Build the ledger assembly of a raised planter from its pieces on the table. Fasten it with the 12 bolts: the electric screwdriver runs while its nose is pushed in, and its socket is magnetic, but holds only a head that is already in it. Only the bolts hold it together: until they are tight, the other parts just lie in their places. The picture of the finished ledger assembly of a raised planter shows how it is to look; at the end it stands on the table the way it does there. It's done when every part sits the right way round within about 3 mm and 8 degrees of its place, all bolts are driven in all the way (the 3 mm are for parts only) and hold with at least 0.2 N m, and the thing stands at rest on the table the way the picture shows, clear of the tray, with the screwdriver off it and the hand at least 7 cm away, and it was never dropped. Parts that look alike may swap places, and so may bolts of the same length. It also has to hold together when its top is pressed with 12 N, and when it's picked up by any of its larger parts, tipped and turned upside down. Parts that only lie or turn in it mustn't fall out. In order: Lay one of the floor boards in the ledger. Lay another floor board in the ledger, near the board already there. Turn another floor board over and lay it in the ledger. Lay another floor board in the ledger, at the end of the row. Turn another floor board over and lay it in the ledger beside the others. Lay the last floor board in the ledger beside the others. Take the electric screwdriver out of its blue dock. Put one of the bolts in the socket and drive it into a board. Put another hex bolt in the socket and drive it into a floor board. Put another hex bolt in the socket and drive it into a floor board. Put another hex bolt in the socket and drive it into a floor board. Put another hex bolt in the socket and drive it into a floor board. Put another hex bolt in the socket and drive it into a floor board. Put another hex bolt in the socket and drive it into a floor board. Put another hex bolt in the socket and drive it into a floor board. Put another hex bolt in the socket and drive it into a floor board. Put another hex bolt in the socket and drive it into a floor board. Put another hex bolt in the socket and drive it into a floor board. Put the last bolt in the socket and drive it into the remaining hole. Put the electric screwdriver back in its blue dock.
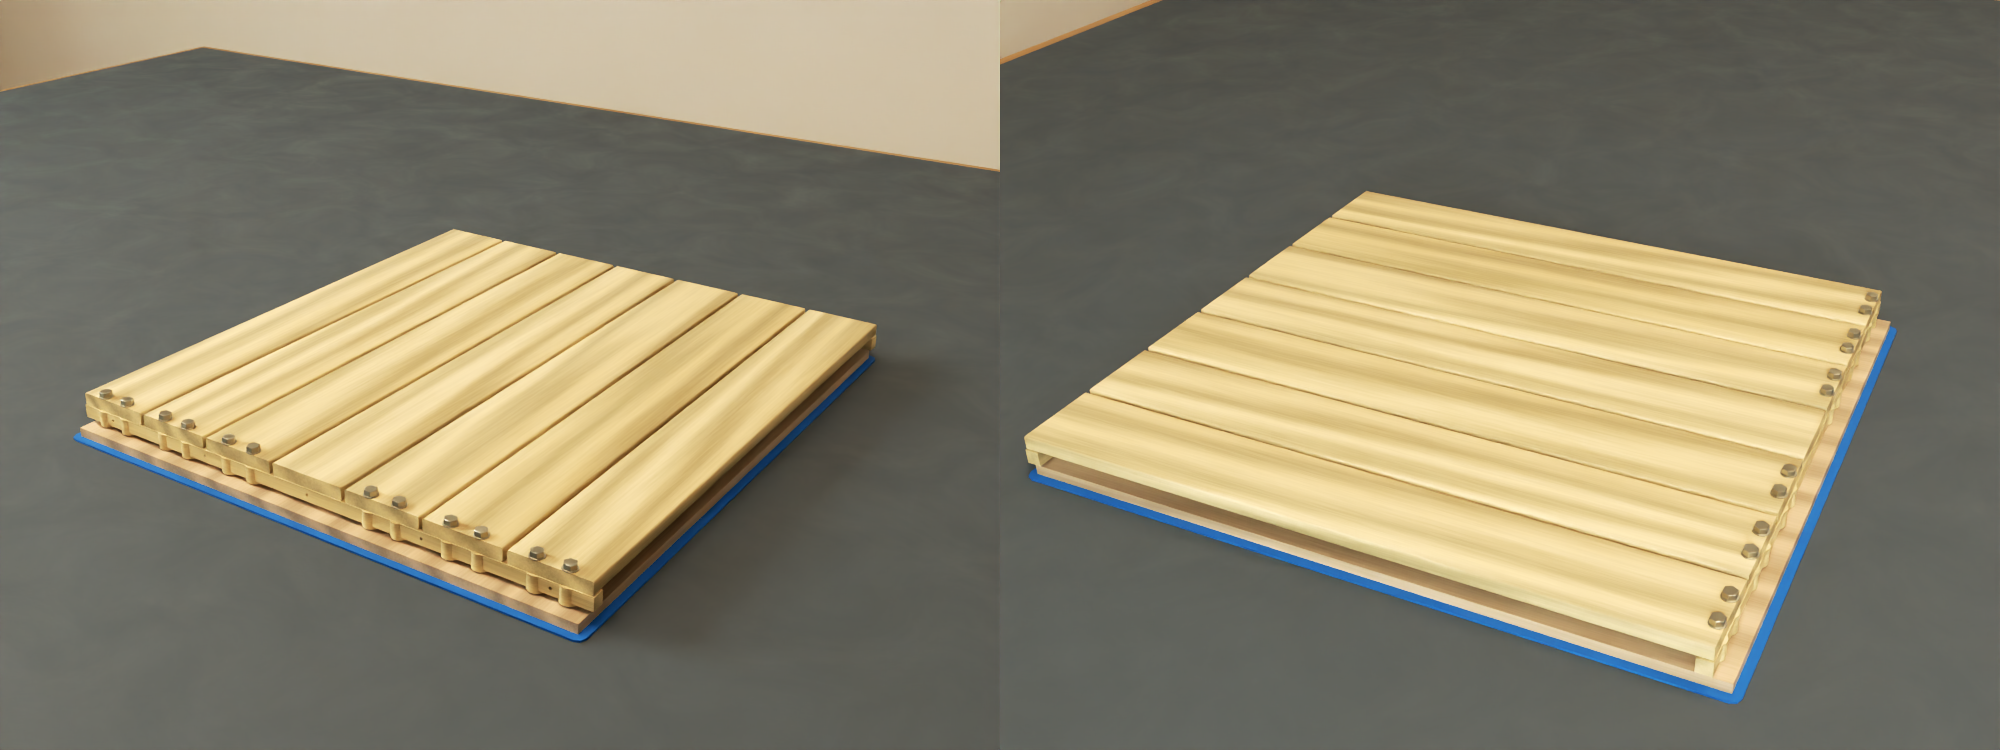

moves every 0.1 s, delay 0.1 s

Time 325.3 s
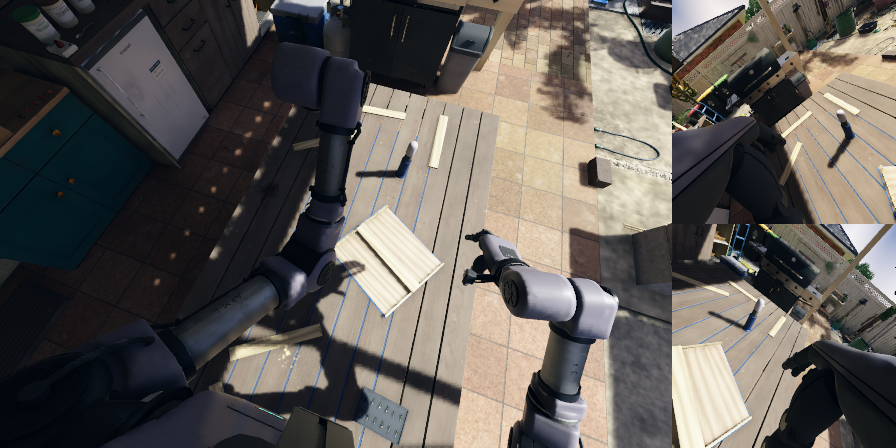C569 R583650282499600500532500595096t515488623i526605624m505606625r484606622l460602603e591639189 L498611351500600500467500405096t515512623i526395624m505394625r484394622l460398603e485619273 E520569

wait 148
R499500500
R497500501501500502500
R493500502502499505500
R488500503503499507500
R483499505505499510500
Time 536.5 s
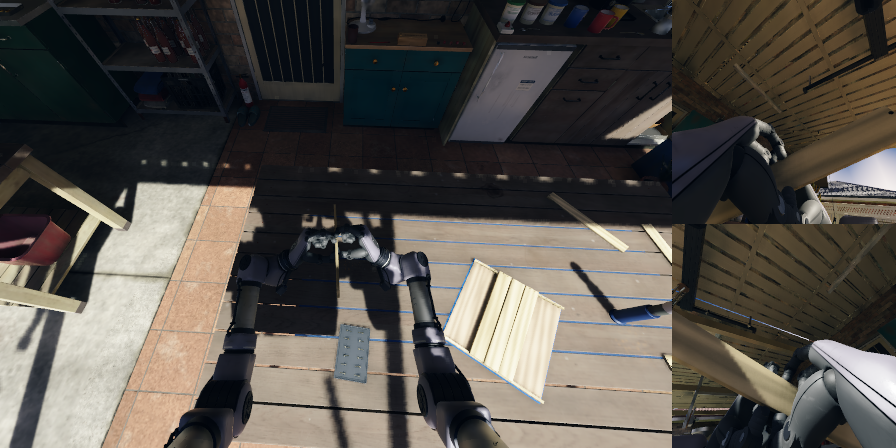C560 R499647322400500505503413549021t515521608i523570609m505544567r489540559l473538554e556649234 L503646317600500500500588452021t515478609i523429609m505455563r488457556l472460551e446650230 E500560

R499502499t502521493i498482491m500500497r500501498l500501498
R499502499m500501498l500501498
Rt503522493i499480491m500501498r500501498
R500501500t503521493r500501499l500501499
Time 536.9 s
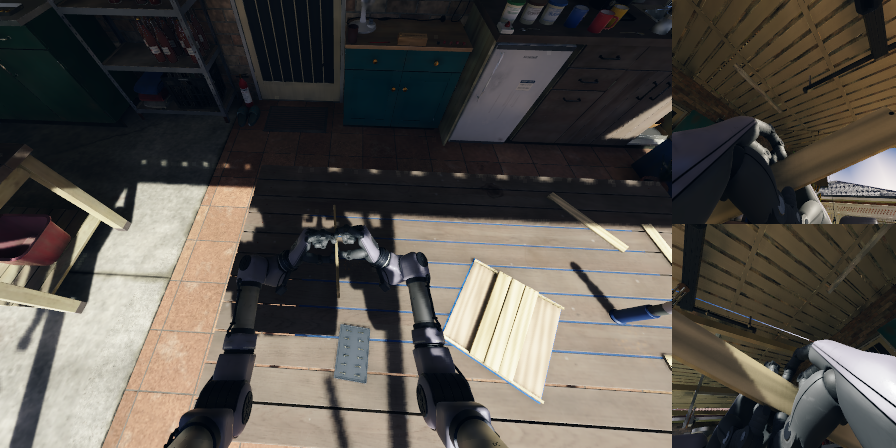C560 R499648322400500505503413549021t514522608i523570609m505545563r488542556l472539551e556649234 L503646317600500500500587452021t515478609i523429609m505455563r488457556l472460551e446650230 E500560

Rl500501499
Rr500501500
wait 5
Li499519491
hold
hold
hold
hold
Rt504521493
hold
hold
hold
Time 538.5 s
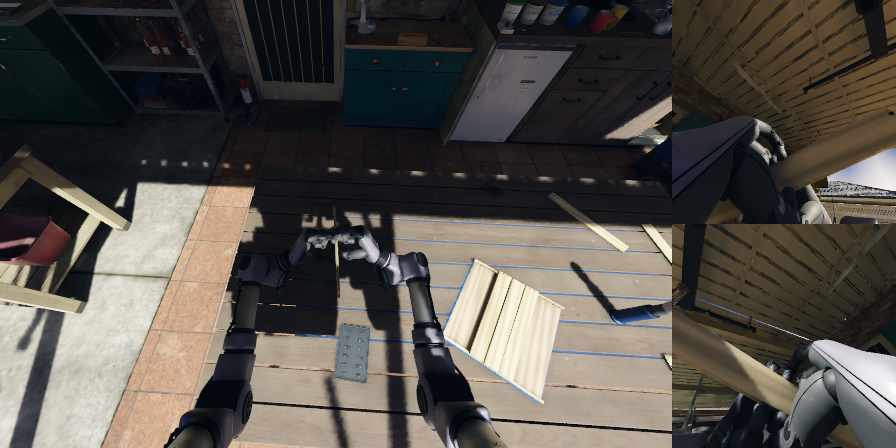C560 R499648322400500505503413549021t515522608i523570609m505545563r488543556l472540551e556649233 L503646317600500500500587451021t516478609i523430609m505455563r488457556l472460551e446650230 E500560

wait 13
Lt503479492i498518492
Lt501490497i499509497
Lt500501500i500501500
Li500499500
hold
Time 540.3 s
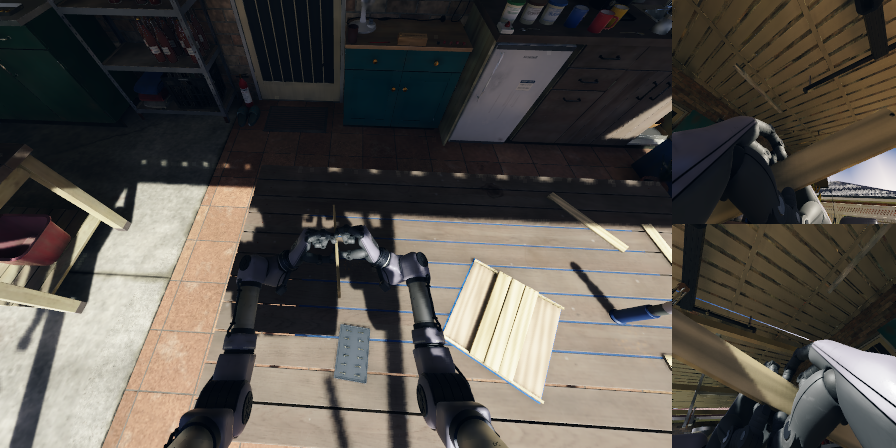C560 R499648322400500505503413549021t515522608i523570609m505545563r488543556l472540551e556649234 L503646317600500500500587451021t515479609i523430609m505455563r488457556l472460551e446650230 E500560

Lt500501500i500497500
Lt500502500
Lt501502500i500498500
Lt501500500i500501500
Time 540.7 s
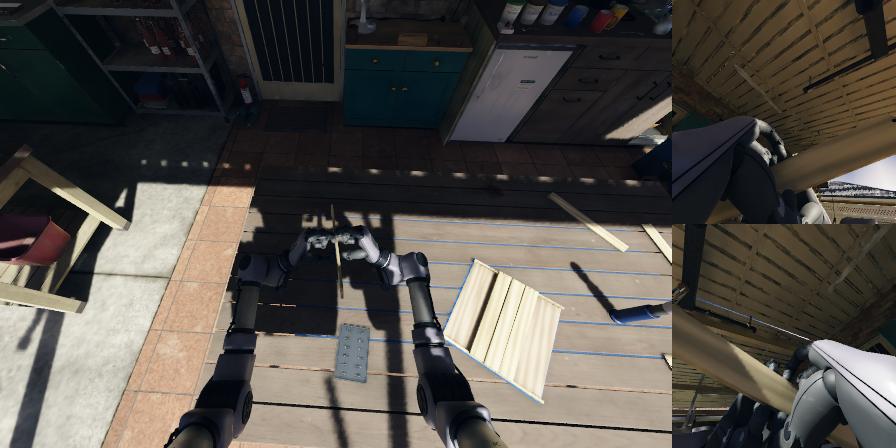C560 R499648322400500505503413549020t514522608i523570609m505545563r488543556l472540551e556649234 L503646317600500500500587451025t515481609i523427609m505455563r488457556l472460551e446650230 E500560

Lt501503500i500497500
Lt500505500i500495500m500501504r500502504l500501503
Lm500502507r500501505l500501504
Lt500502499m500501509r500501505l500501504
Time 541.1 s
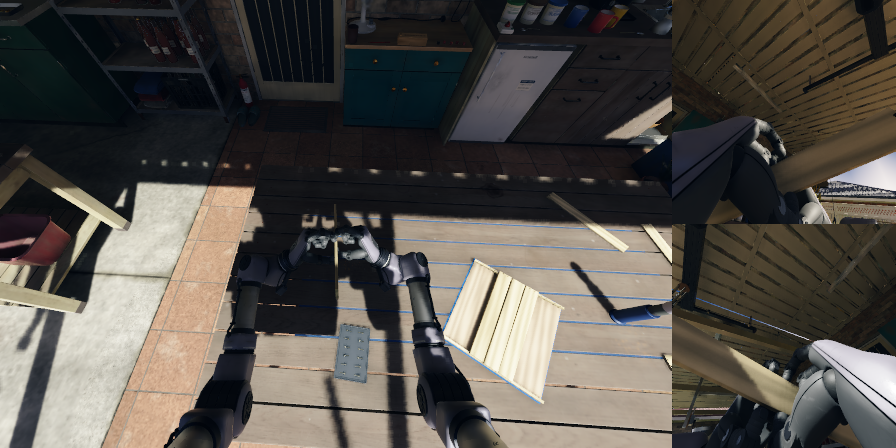C560 R499648322400500505503413549020t514522608i523570609m505545563r488543556l472540551e556649234 L503646317600500500500587451031t516485609i524423610m505456566r488459559l472461553e446650230 E500560

Lt500499499r500501506l500501505
Lm500499504
Lm500500502r500501504l500501504
Lm500500502
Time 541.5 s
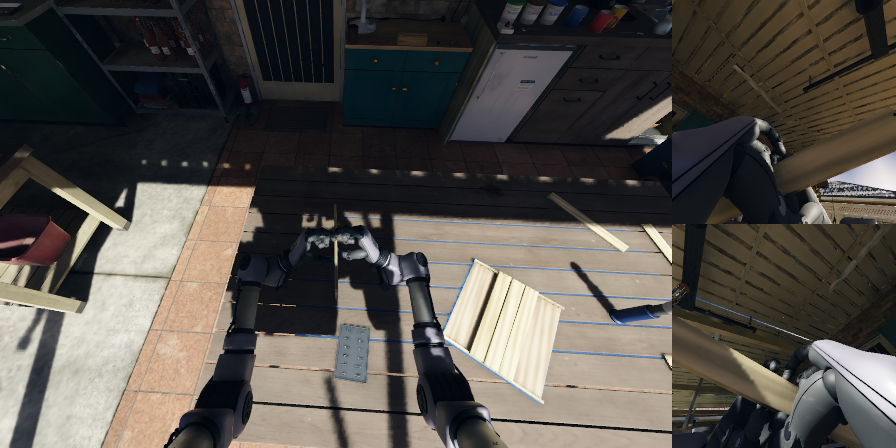C560 R499648322400500505503413549020t514522608i523570609m505545563r488543556l472540551e556649234 L503646317600500500500587451030t516485608i524422609m505456573r489459564l473462558e446650230 E500560

hold
Rt505521493 Lr500500501
hold
hold
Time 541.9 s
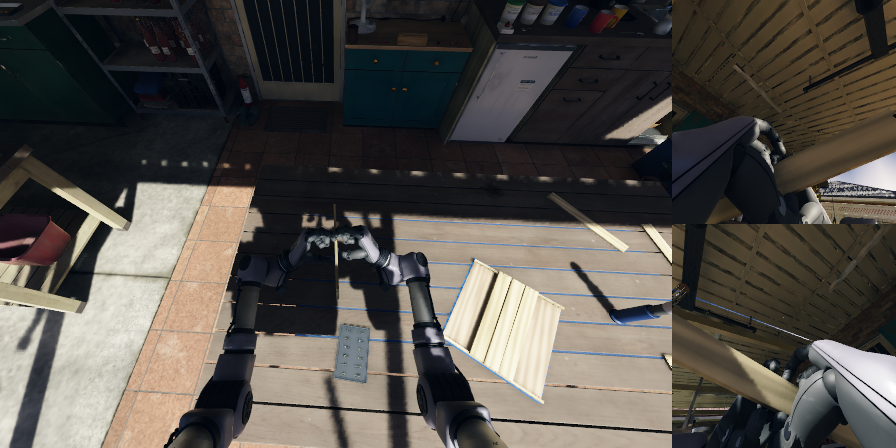C560 R499648322400500505503413549021t515522608i523570609m505545563r488543556l472540551e556649234 L503646317600500500500587451030t516484608i524422609m505457574r489460566l473462559e446650230 E500560

Ri498480490
hold
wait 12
L499500500
L488500500500500501500
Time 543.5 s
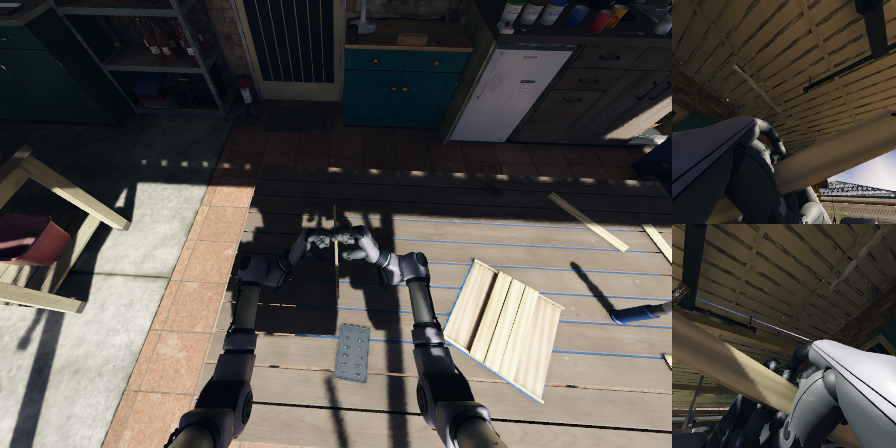C560 R499648322400500505503413549021t515522608i523570609m505545563r488543556l472540551e556649234 L503646317600500500500587451030t516484608i524422609m505457574r489460566l473462559e446650230 E500560

L475501500500500503500
L464502499501500507500
R501500500 L460502498502500512500
R513501498501500495500 L459504497502500516500
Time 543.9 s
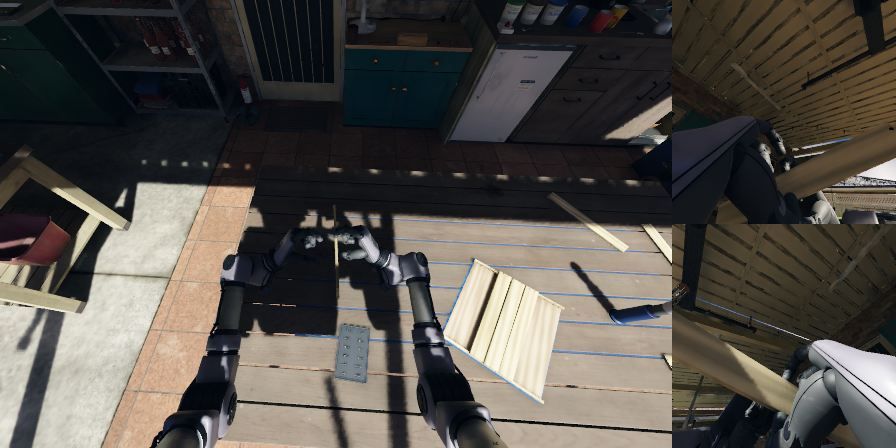C560 R499648322400500505503413549021t515522608i523570609m505545563r488543556l472540551e556649234 L491647317600508500493588452030t516484608i524422609m505457574r489460566l473462559e438650229 E500560

R527502495501499489500 L461504497501500517500
R537503493501499485500 L465505497501500517500
R542503494501499483500 L467505498502500518500
R545503494501499482500 L464505498502499518500
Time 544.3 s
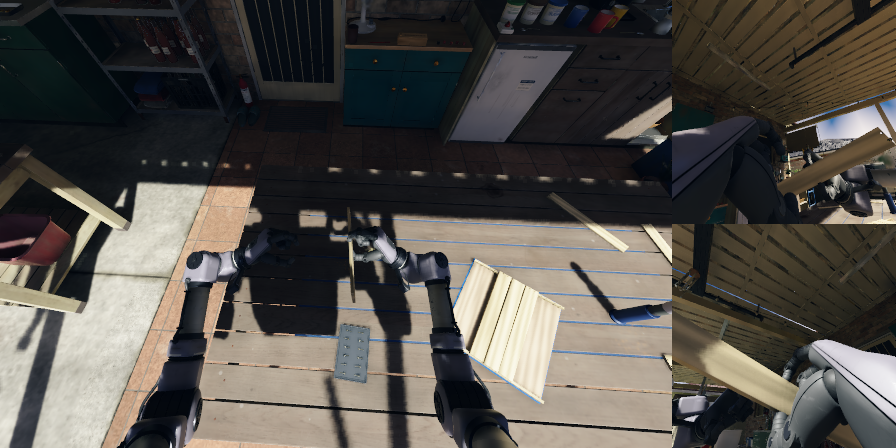C560 R512650320402517504487413547021t515522608i523570609m505545563r488543556l472540551e565650230 L474650315594534501470584454030t516484608i524422609m505457574r489460566l473462559e422647227 E500560

R545504494501499482500 L465504498500498517500
R546504492501499482500 L466503498499496518500
R547504491500500482500 L467502501498495518500
R546504491499501483500 L469502503497494516500
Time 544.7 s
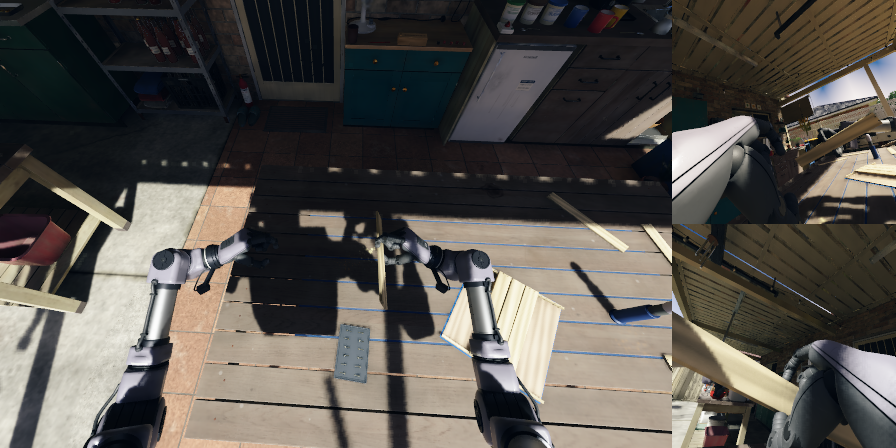C560 R532652317410544504463419546021t515522608i523570609m505545563r488543556l472540551e583647226 L458652315581558505450573452030t516484608i524422609m505457574r489460566l473462559e408643223 E500560

R547504491498502482500 L468503503497493516500
R545505491496505483500 L470502504496491515500
R543506491494508486500 L472500505495490515500
R534505492492511492500 L474499505495490514500
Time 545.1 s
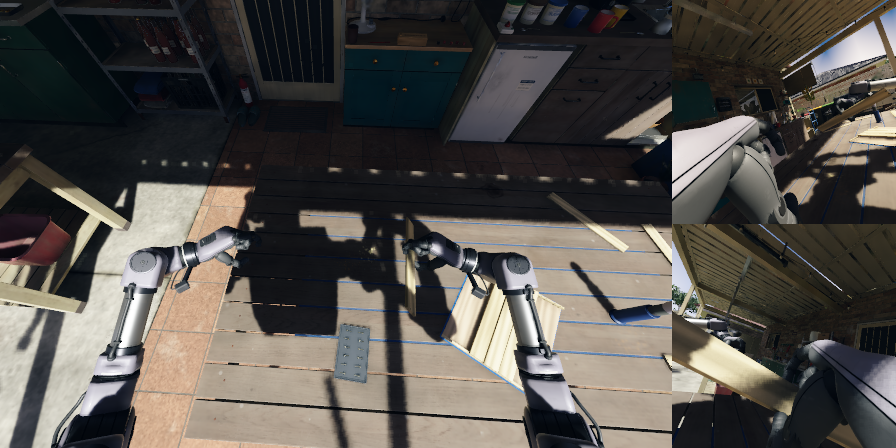C560 R555656312426567506446436554021t515522608i523570609m505545563r488543556l472540551e606638218 L442654317562578509441554440030t516484608i524422609m505457574r489460566l473462559e396636219 E500560

R524505494491514497500 L475499506495489513500
R517505494491515499500 L476499507494488513500
R516505494491515500500 L477498508494487512500
R516505495491515501500 L479497508494487511500
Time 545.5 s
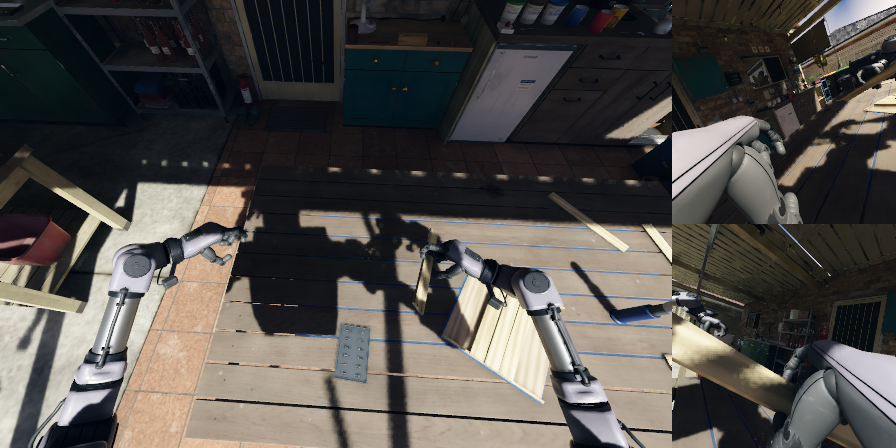C560 R564658310430571511455445571021t515522608i523570609m505545563r488543556l472540551e613634210 L432654319546588511443539428030t516484608i524422609m505457574r489460566l473462559e393634218 E500560

R515506495490516501500 L479497508494487512500
R514505495490516501500 L480498508494487512500
R516505495491516501500 L480498509494486511500
R516505495491516501500 L480498509494487511500
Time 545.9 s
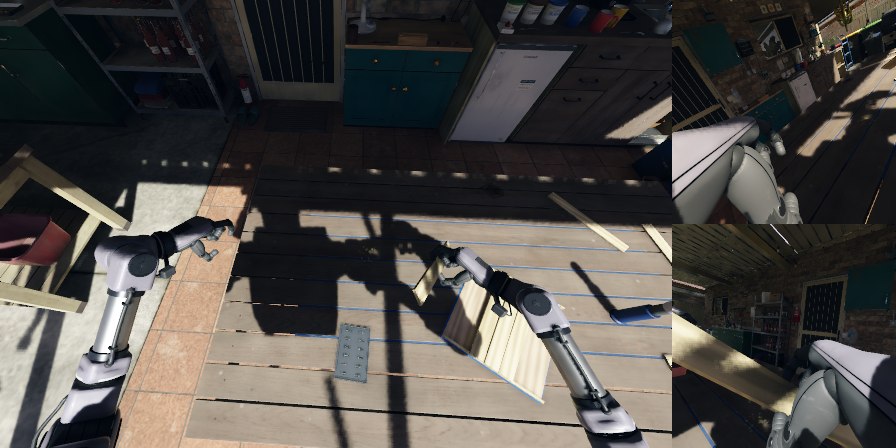C560 R572660308433572518478458588021t515522608i523570609m505545563r488543556l472540551e621627199 L420653323526596510456521413030t516484608i524422609m505457574r489460566l473462559e394635221 E500560

R516505494491516501500 L480497509494487511500
R515505494491515500500 L479498508494487511500
R516504493491515500500 L480499508494487511500
R515504493491516501500 L481499509494487510500
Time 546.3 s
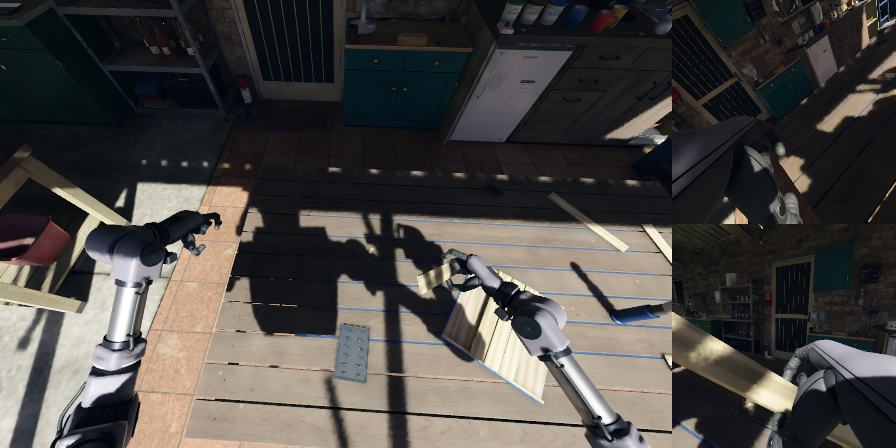C560 R579663305437574522500471596020t515522608i523570609m505545563r488543556l472540551e622624191 L410652327509599505472507404030t516484608i524422609m505457574r489460566l473462559e400637227 E500560

R515505493491516501500 L483499508494488509500
R515506493491516501500 L490500505496493507500
R517505493491516501500 L497500502
R517505492491517501500
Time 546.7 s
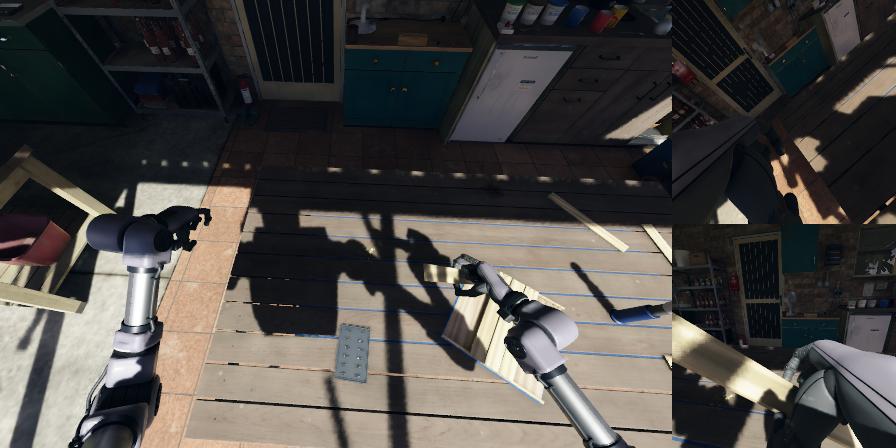C560 R585665303441576526521483596020t515522608i523570609m505545563r488543556l472540551e621624186 L405651329500600500483500401030t516484608i524422609m505457574r489460566l473462559e405638233 E500560

R516505493491517501500
R516506493491516501500
R517506493491516501500
R518506492491516501500
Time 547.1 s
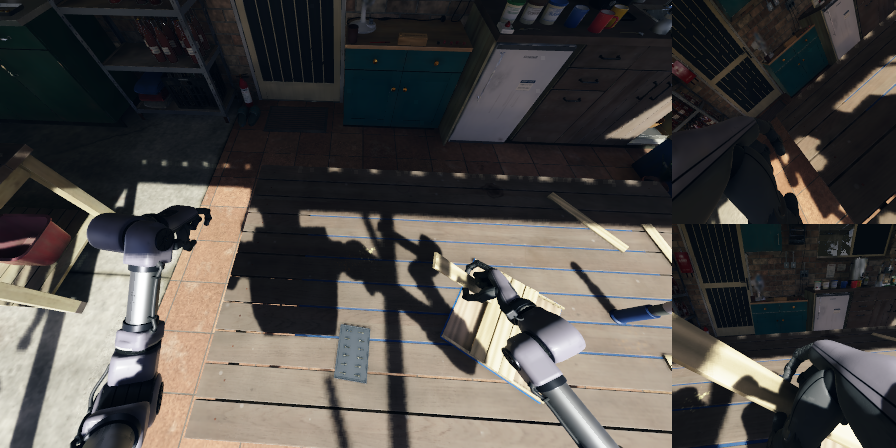C560 R594667299447580529547499588020t515522608i523570609m505545563r488543556l472540551e622622182 L405651329500600500483500401030t516484608i524422609m505457574r489460566l473462559e406638233 E500560

R517505492492516501500
R517505492491516501500
R517506492491516501500
R518506492491516501500
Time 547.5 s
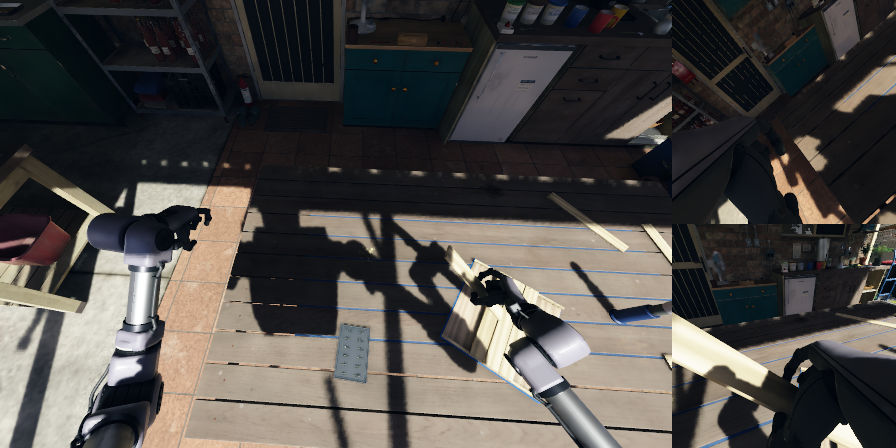C560 R601670296452583530565509576020t515522608i523570609m505545563r488543556l472540551e623620181 L405651329500600500483500401030t516484608i524422609m505457574r489460566l473462559e406638233 E500560

R518505492491516501500
R517505492491516501500
R517505492492516501500
R518505491491516501500 L500500500
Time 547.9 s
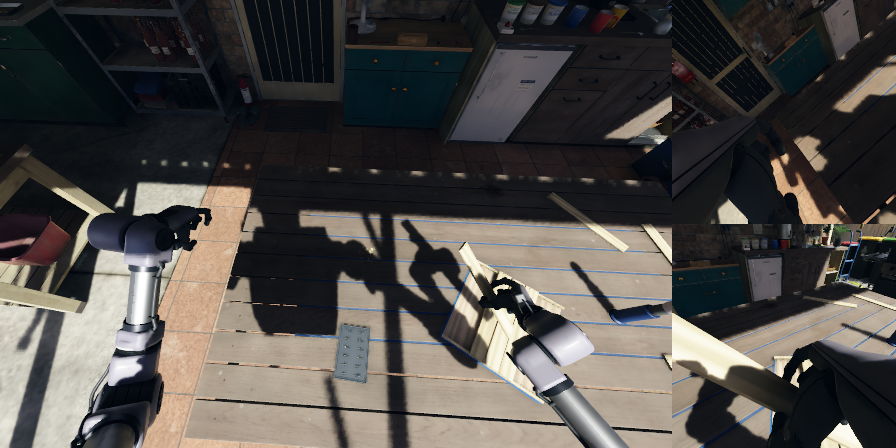C560 R610672292459586530582520553020t515522608i523570609m505545563r488543556l472540551e625618183 L405651329500600500483500401030t516484608i524422609m505457574r489460566l473462559e406638233 E500560

R519505490491516501500
R519505491491516501500
R518507490491516501500
R517506490491515501500
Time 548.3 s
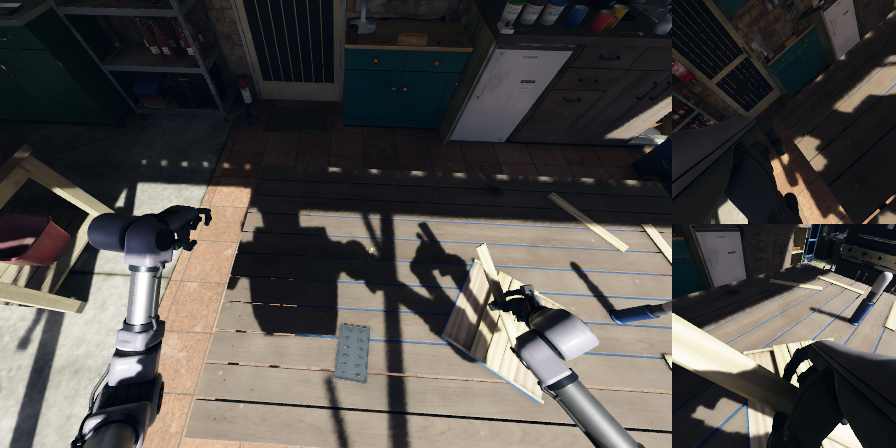C560 R618675287464589528592528528020t515522608i523570609m505545563r488543556l472540551e626617185 L405651329500600500483500401030t516484608i524422609m505457574r489460566l473462559e406638233 E500560

R518505490491516502500
R519505491491516502500
R519505491491516502500
R519505490491516502500
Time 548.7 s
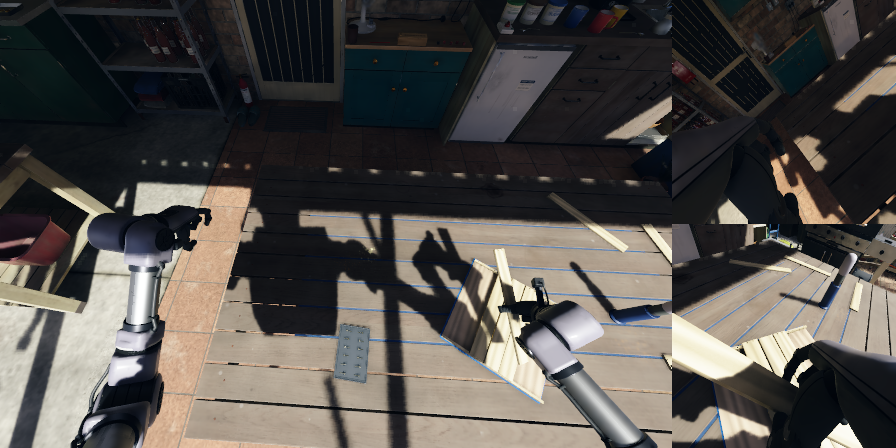C560 R625678284467591524594533504020t515522608i523570609m505545563r488543556l472540551e628616188 L405651329500600500483500401030t516484608i524422609m505457574r489460566l473462559e406638233 E500560

R520505490491516501500
R519505491491515502500
R518505491491515502500
R519505491491516502500
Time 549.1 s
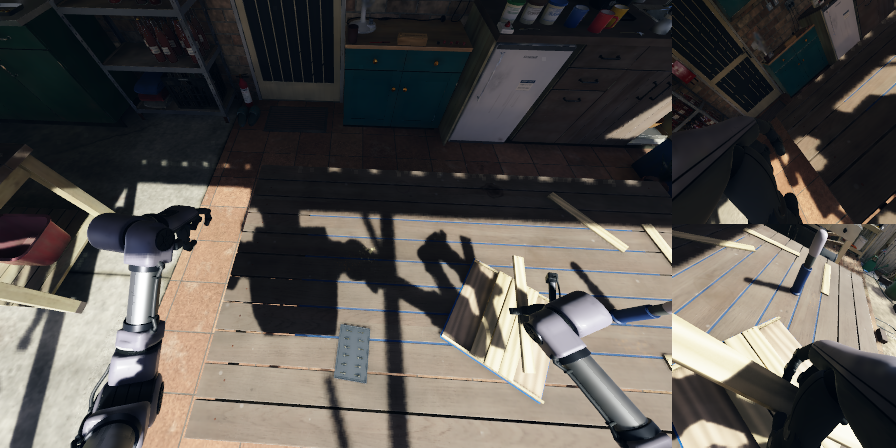C560 R634680279470593520591534477020t515522608i523570609m505545563r488543556l472540551e629616192 L405651329500600500483500401030t516484608i524422609m505457574r489460566l473462559e406638233 E500560

R519505490491516502500
R520505490491516502500
R519505490491515502500
R518505490492514502500
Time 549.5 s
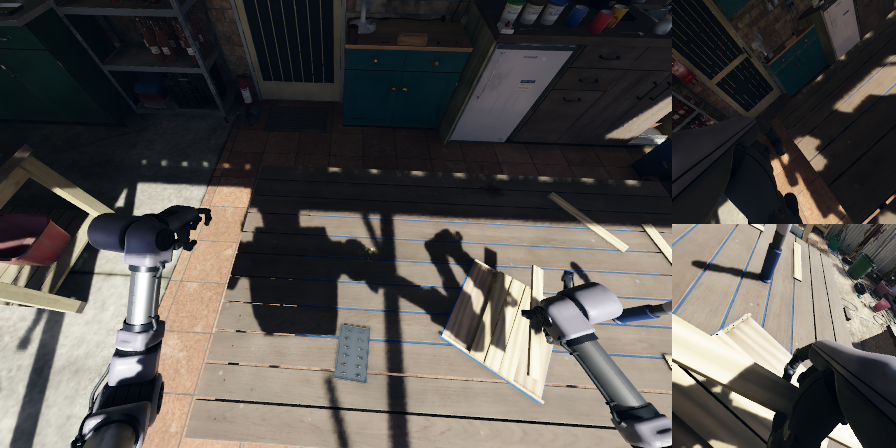C560 R643683274470595513580532449020t515522608i523570609m505545563r488543556l472540551e628618199 L405651329500600500483500401030t516484608i524422609m505457574r489460566l473462559e406638233 E500560

R517505491493513501500
R511503495495508501500
R504501498
hold
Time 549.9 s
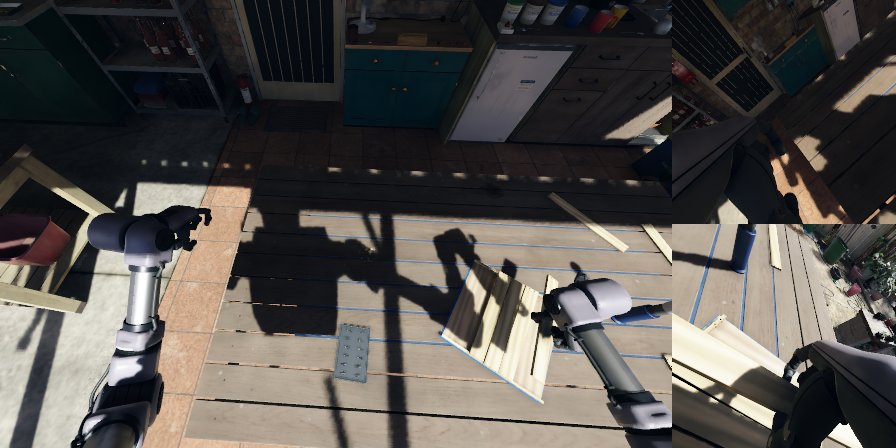C560 R648684272470595510572530437020t515522608i523570609m505545563r488543556l472540551e627619202 L405651329500600500483500401030t516484608i524422609m505457574r489460566l473462559e406638233 E500560

R500500499500500499500
hold
hold
B499499497
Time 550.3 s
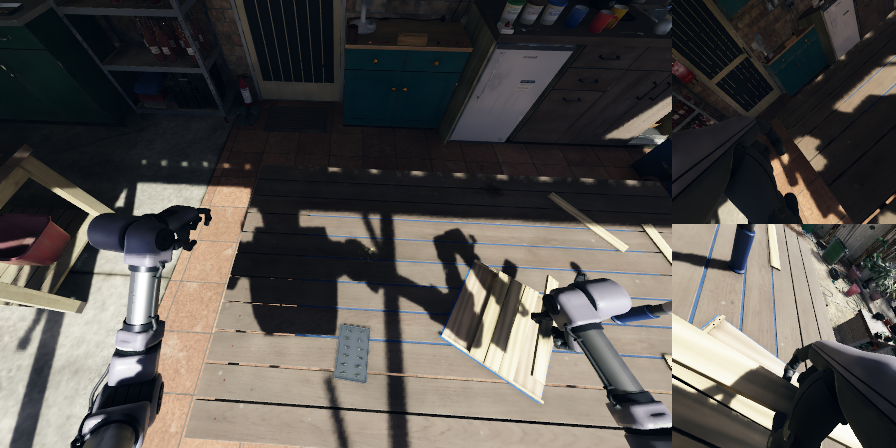C560 R648684271471595510572529437020t515522608i523570609m505545563r488543556l472540551e627619202 L405651329500600500483500401030t516484608i524422609m505457574r489460566l473462559e406638233 E500560

B497497489
B496496482
B496497484
hold
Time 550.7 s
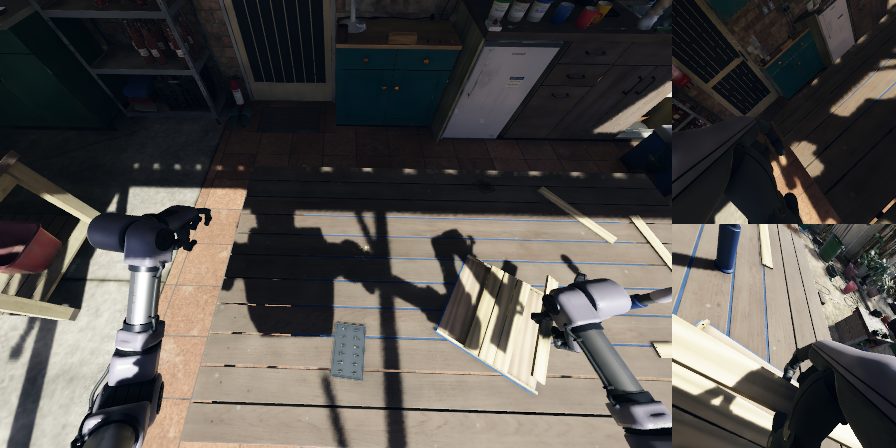C560 R646684269471595510572529437020t515522608i523570609m505545563r488543556l472540551e624619200 L403651327500600500483499401030t516484608i524422609m505457574r489460566l473462559e403638231 E500560

hold
hold
hold
hold
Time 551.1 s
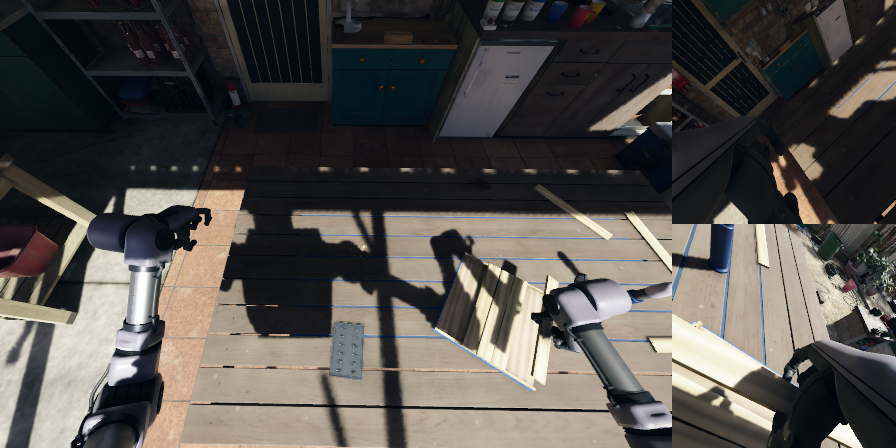C560 R645684270471595510572529437020t515522608i523570609m505545563r488543556l472540551e624619200 L402651326500600500484500401030t516484608i524422609m505457574r489460566l473462559e403638231 E500560

hold
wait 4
R500501500
R500511500
R500523501
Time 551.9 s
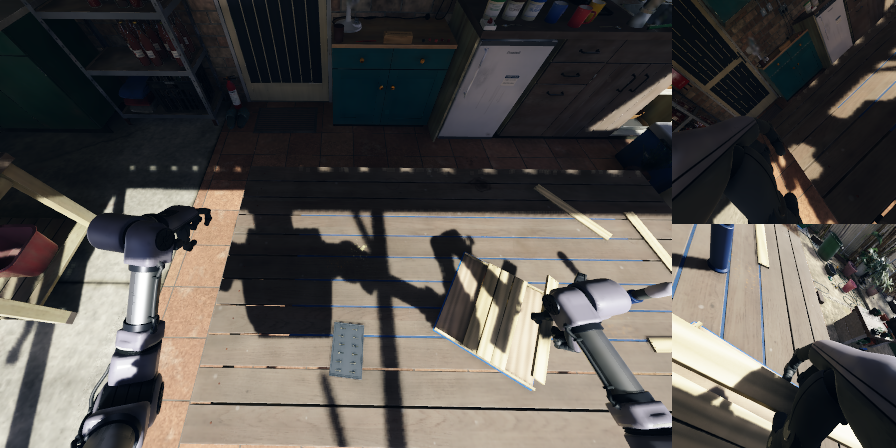C560 R645684270471595510572529437020t515522608i523570609m505545563r488543556l472540551e623621201 L402651326500600500483500401030t516484608i524422609m505457574r489460566l473462559e403638231 E500560

R499529501
R499529501
R499518501
hold
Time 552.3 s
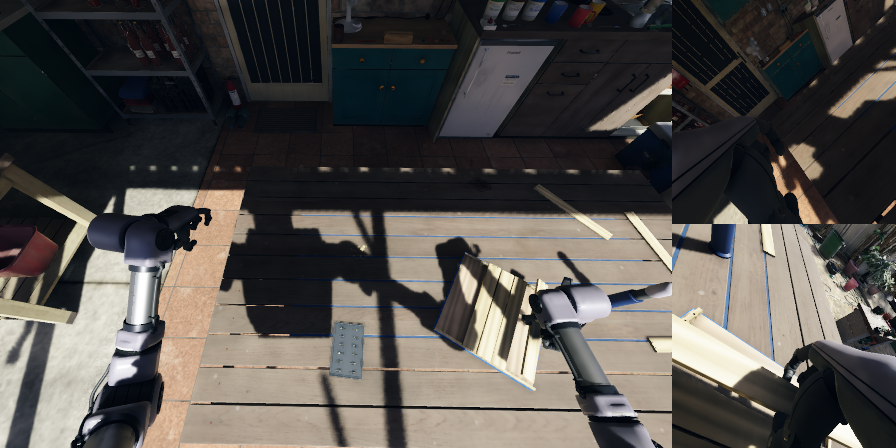C560 R645696270470595510572529437020t515522608i523570609m505545563r488543556l472540551e615630203 L402651326500600500484500401030t516484608i524422609m505457574r489460566l473462559e403638231 E500560

R501500500
R501500500
hold
hold
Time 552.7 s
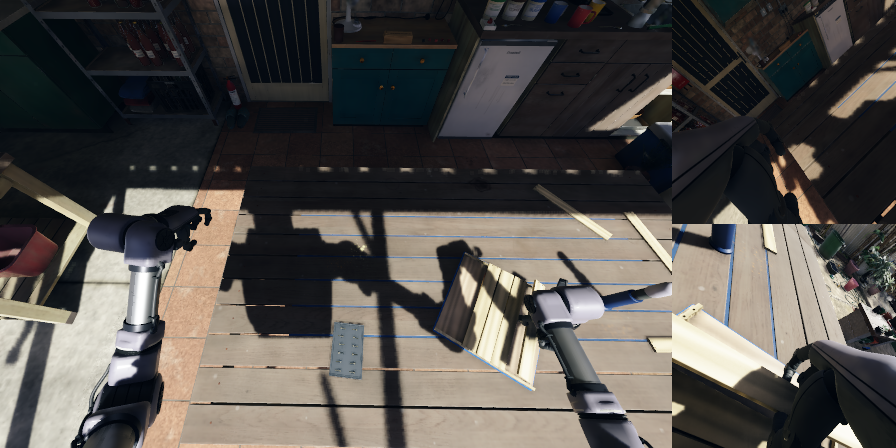C560 R645697270470595510572529437020t515522608i523570609m505545563r488543556l472540551e615630203 L402651326500600500483500401030t516484608i524422609m505457574r489460566l473462559e403638231 E500560

hold
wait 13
Rt505521492
hold
hold
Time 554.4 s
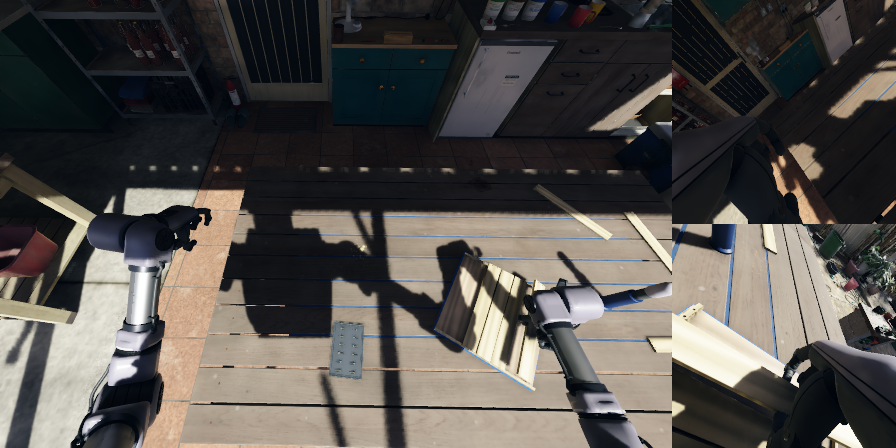C560 R645697270471595510572529437021t516522608i523570609m505545563r488543556l472540551e615630203 L402651326500600500483500401030t516484608i524422609m505457574r489460566l473462559e403638231 E500560

hold
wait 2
Rt503521493
hold
hold
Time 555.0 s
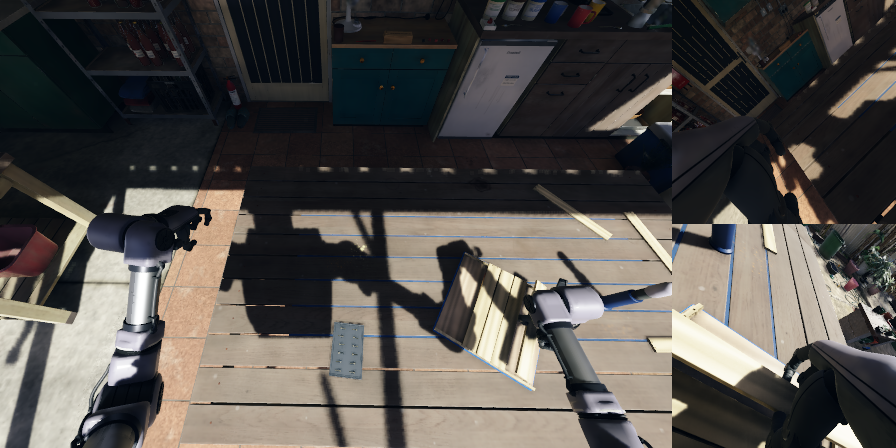C560 R645697270471595510572529437021t516522608i523570609m505545563r488543556l472540551e615630203 L402651326500600500483500401030t516484608i524422609m505457574r489460566l473462559e403638231 E500560

hold
hold
hold
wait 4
R501505500500500499500
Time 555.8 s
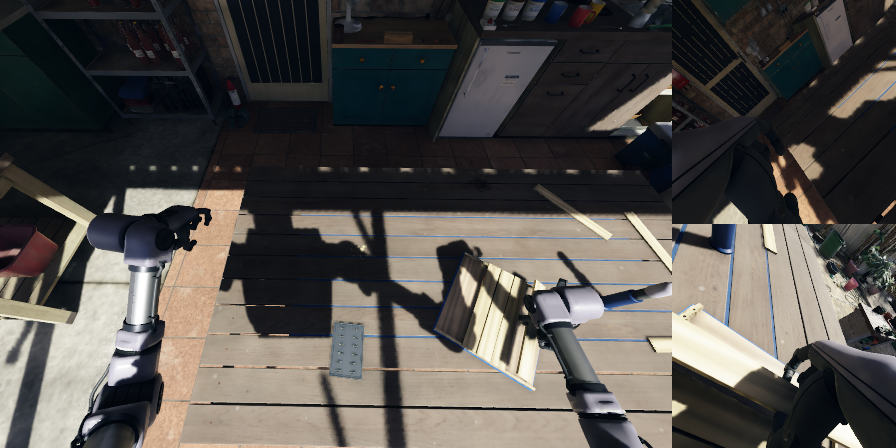C560 R645697270471595510572529437020t516522608i523570609m505545563r488543556l472540551e615630203 L402651326500600500483500401030t516484608i524422609m505457574r489460566l473462559e403638231 E500560

R501511499501501497500
R500513499501501497500
R500512499500500498500
R500507500
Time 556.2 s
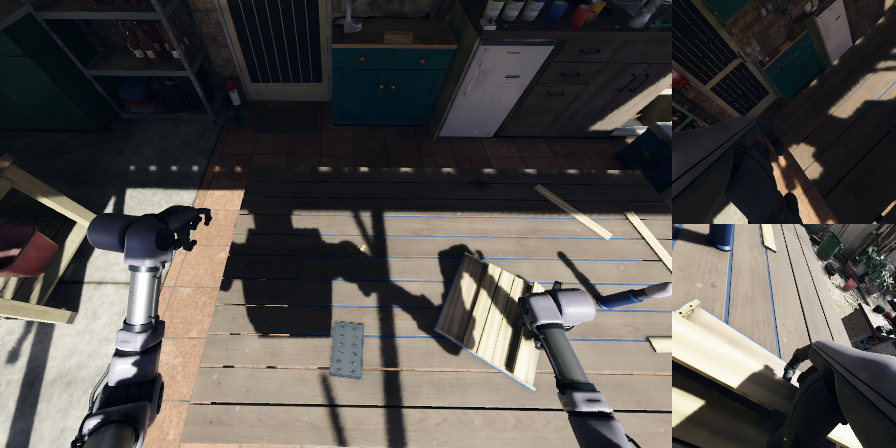C560 R645701270474596511573527437020t516522608i523570609m505545563r488543556l472540551e612632204 L402651326500600500484499401030t516484608i524422609m505457574r489460566l473462559e403638231 E500560

R500503500500500499500
hold
R500499500
hold
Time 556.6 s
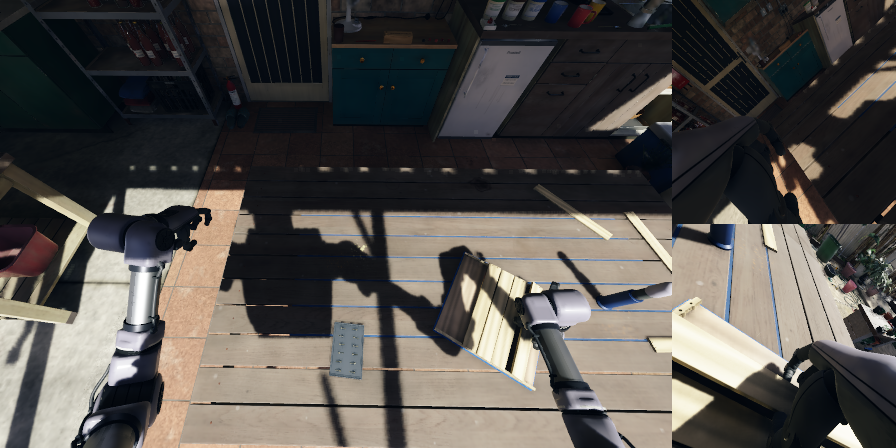C560 R645703270475596511573526437020t516522608i523570609m505545563r488543556l472540551e610634204 L402651326500600500483500401030t516484608i524422609m505457574r489460566l473462559e403638231 E500560

hold
R500501500
R500502500
R500503500
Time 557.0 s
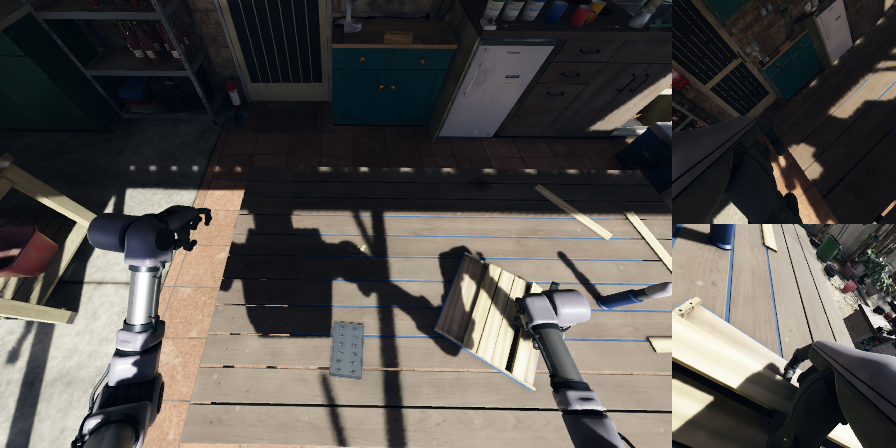C560 R645703270475596511573526437020t516522608i523570609m505545563r488543556l472540551e610634204 L402651326500600500483500401030t516484608i524422609m505457574r489460566l473462559e403638231 E500560

R500503500
R500503500
R500503500
R500503500
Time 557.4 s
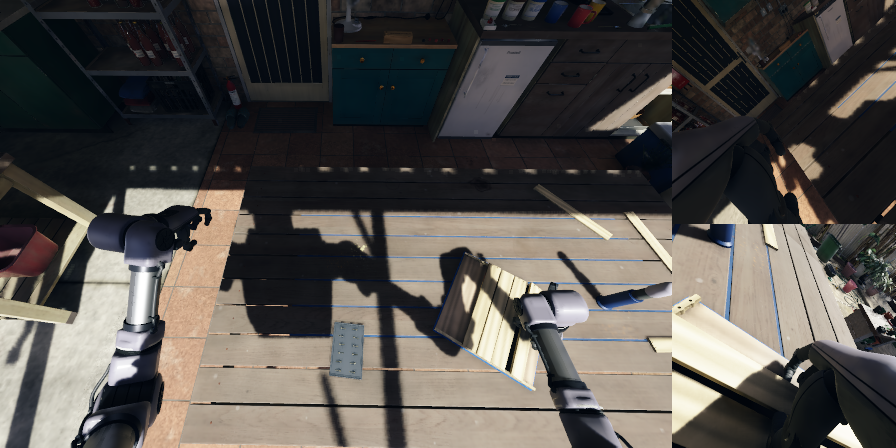C560 R645704270475596511573526437020t516522608i523570609m505545563r488543556l472540551e610634204 L402651326500600500484500401030t516484608i524422609m505457574r489460566l473462559e403638231 E500560

R500503500t504521492
R500499500i499481492
hold
hold
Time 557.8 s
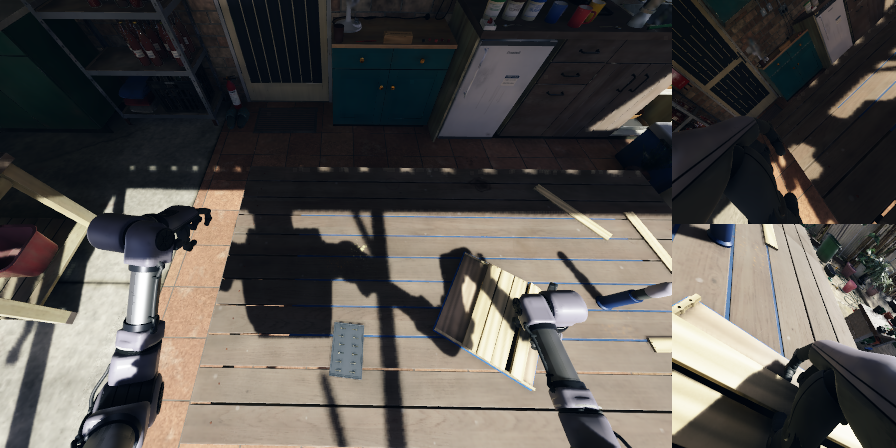C560 R645704270475596511573526437021t515522608i523569609m505545563r488543556l472540551e609634205 L402651326500600500483500401030t516484608i524422609m505457574r489460566l473462559e403638231 E500560

R500500500
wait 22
Rt503521492
hold
hold
hold
hold
hold
hold
hold
hold
hold
hold
hold
hold
R500499500500501500500
R500498501500502500500
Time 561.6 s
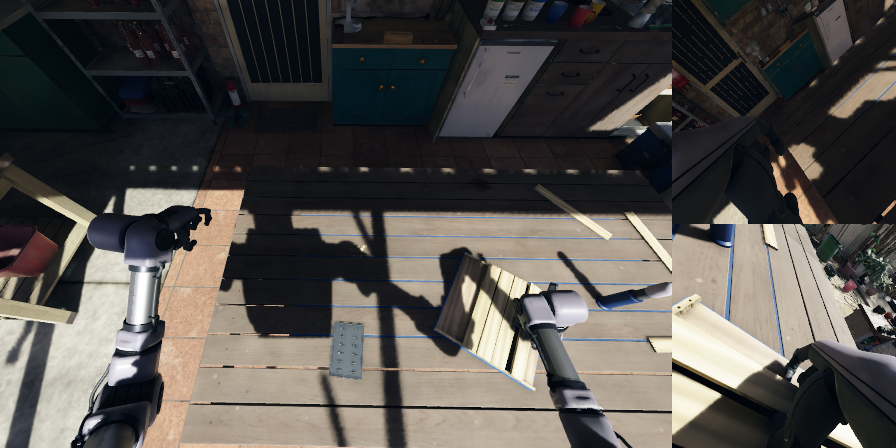C560 R645704270475596511573526437020t515522608i523570609m505545563r488543556l472540551e610634205 L402651326500600500483500401030t516484608i524422609m505457574r489460566l473462559e403638231 E500560

Ri498480491
Rt505521493
hold
hold
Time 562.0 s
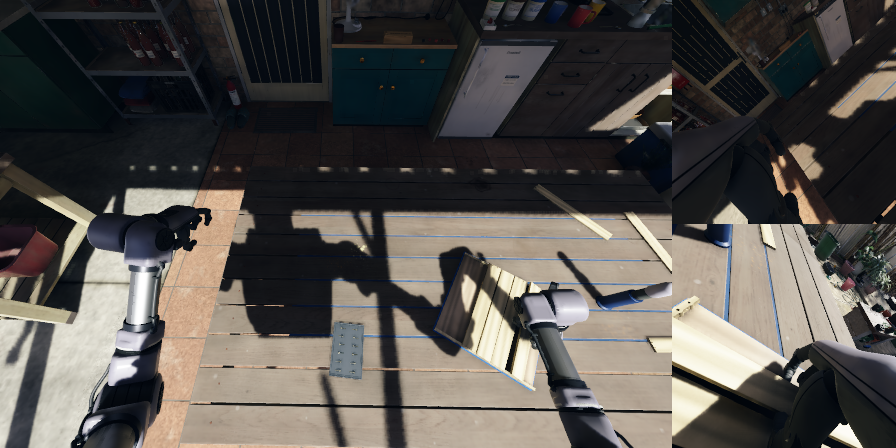C560 R645704270475596511572526436020t515522608i523570609m505545563r488543556l472540551e610634205 L402651326500600500483500401030t516484608i524422609m505457574r489460566l473462559e403638231 E500560

hold
hold
hold
hold
hold
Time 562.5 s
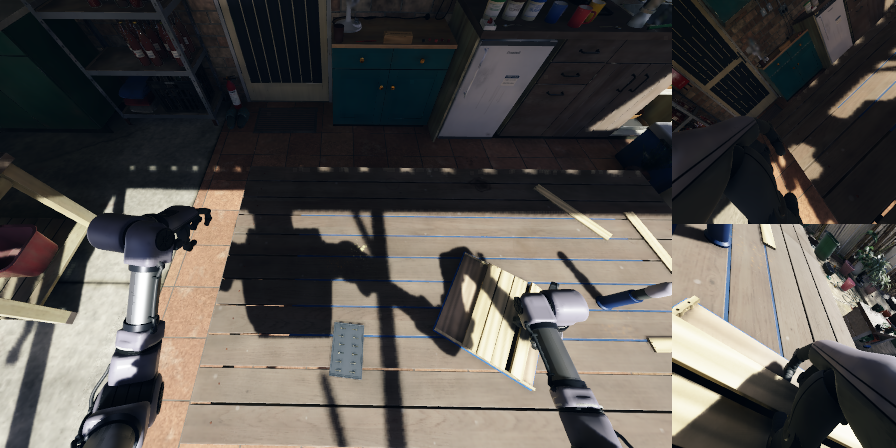C560 R645704270475596511572526436020t515522608i523570609m505545563r488543556l472540551e610634205 L402651326500600500483500401030t516484608i524422609m505457574r489460566l473462559e403638231 E500560

hold
R500501500
R500502500
hold
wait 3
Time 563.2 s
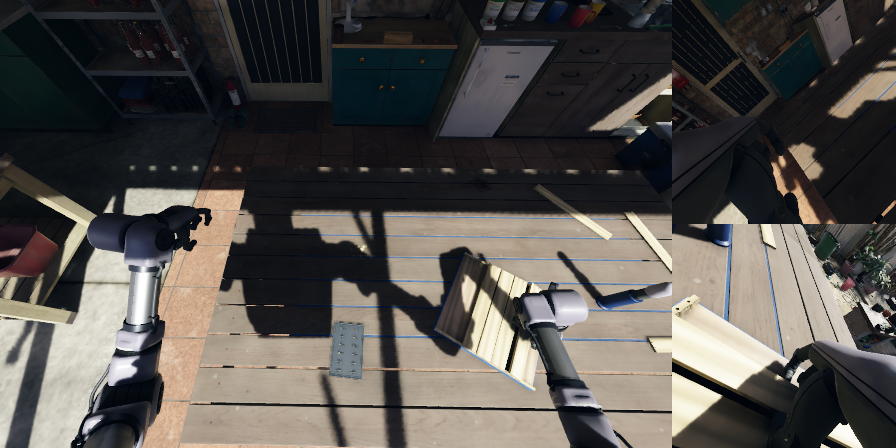C560 R645704270475596511572526436020t515522608i523570609m505545563r488543556l472540551e609634205 L402651326500600500484500401030t516484608i524422609m505457574r489460566l473462559e403638231 E500560

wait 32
R500501500
hold
Rt502511497i499489496
Rt500501500i500499500
Rt500499500i500501500
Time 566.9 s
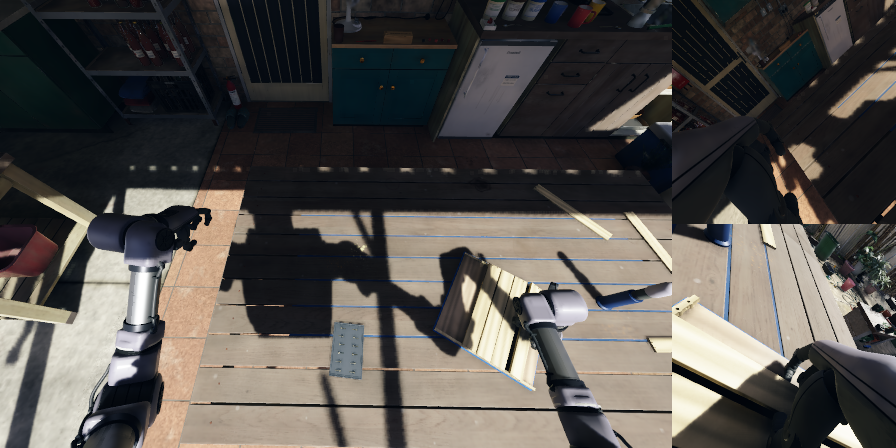C560 R645704270475596511572526436021t515521608i523570609m505545563r488543556l472540551e609634205 L402651326500600500483500401030t516484608i524422609m505457574r489460566l473462559e403638231 E500560

R500501500
Ri500499500
Ri500499500
Rt500498500i500501500
Ri500502500
